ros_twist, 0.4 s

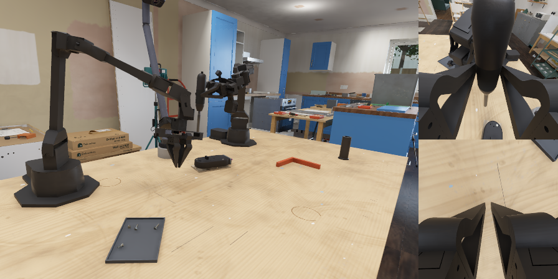R 307 -219 93, 8 -19 -98, -21 -96 17, 8. L 256 -69 294, -23 -92 -32, -97 22 6, 32. Camera 836 -689 337, -64 74 -23, 75 66 4

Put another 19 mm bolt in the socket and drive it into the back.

right_twist: {linear: {x: 0.044, y: -0.133, z: -0.009}, angular: {x: 0.20, y: 0.24, z: -0.60}}
right_gripper: {position: 0.008}
left_twist: {linear: {x: -0.043, y: -0.091, z: 0.025}, angular: {x: -0.04, y: 0.09, z: 0.06}}
left_gripper: {position: 0.022}
